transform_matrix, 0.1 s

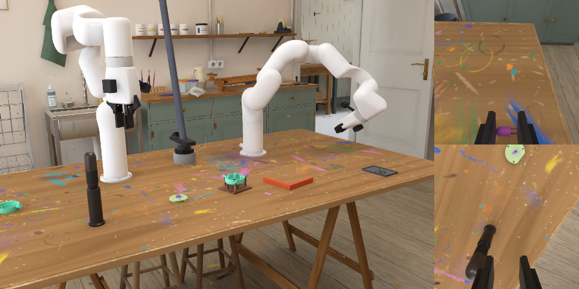R 490 -400 311, 0 0 -100, 90 45 0, 28. L 161 794 85, -83 -1 -55, -2 100 2, 23. Camera 1656 -730 516, -85 46 -24, 48 88 -3
right matrix: -0.446 0.895 -0.003 0.490 0.895 0.446 -0.004 -0.400 -0.002 -0.004 -1.000 0.311; gripper: 0.028
left matrix: -0.551 -0.020 -0.834 0.161 -0.024 1.000 -0.009 0.794 0.834 0.016 -0.552 0.085; gripper: 0.023

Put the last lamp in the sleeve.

right matrix: -0.446 0.895 -0.002 0.490 0.895 0.446 -0.004 -0.400 -0.002 -0.004 -1.000 0.311
left matrix: -0.571 0.104 -0.814 0.179 0.208 0.978 -0.021 0.760 0.794 -0.181 -0.580 0.101; gripper: 0.020
